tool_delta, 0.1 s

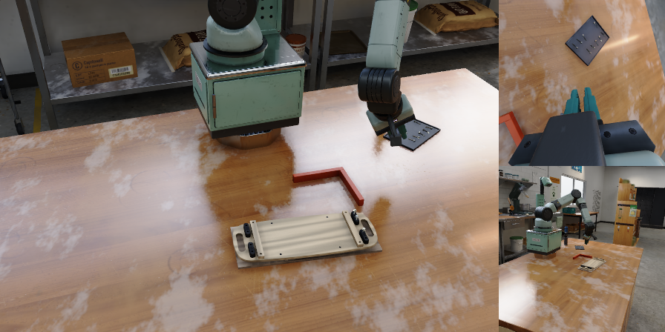R 366 676 1051, 41 81 41, 88 -48 6, 12. Camera 1541, 0 59 81, 100 0 0

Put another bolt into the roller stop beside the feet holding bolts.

R513513518509516492500
